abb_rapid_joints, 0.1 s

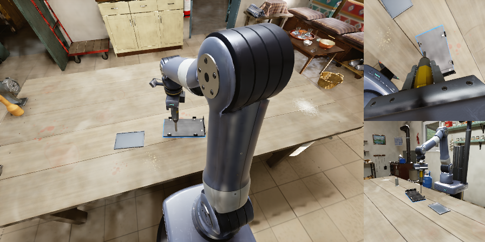R joints -7 22 93 0 65 116, 462 51 181, 0 1 -100, 94 -33 0, 31. Torso joints 430. Base. Camera 14 135 689, 60 -16 -78, -25 -97 0
MoveAbsJ [-7.0,22.3,92.5,0.3,64.7,116.0], vmax, fine, tool0;
g_MoveTo 31.0;
Set_torso [430.0];
Set_base [0.0,0.0,0.0];

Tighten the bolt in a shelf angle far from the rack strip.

MoveAbsJ [-10.5,24.0,91.4,0.7,64.0,119.4], vmax, fine, tool0;
g_MoveTo 0.4;
Set_base [0.0,-0.1,0.0];
